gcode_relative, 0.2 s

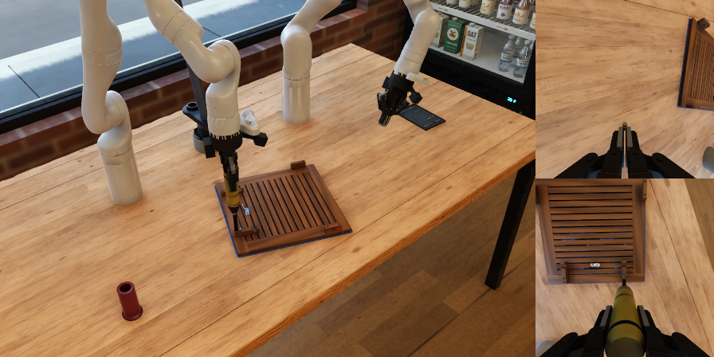R 426 -192 963, 1 0 -100, 91 -41 1, 33. L 373 428 861, 0 -47 -88, -19 -87 46, 2. Camera 1337 -752 1770, -64 47 -61, 62 79 -4

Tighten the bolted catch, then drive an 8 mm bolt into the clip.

T1 G91 G1 X0.0 Y0.0 Z0.0 A0.0 B0.0 C0.0 S23.0
T2 G91 G1 X1.9 Y-19.1 Z-0.2 A-2.2 B-4.2 C-6.5 S0.0
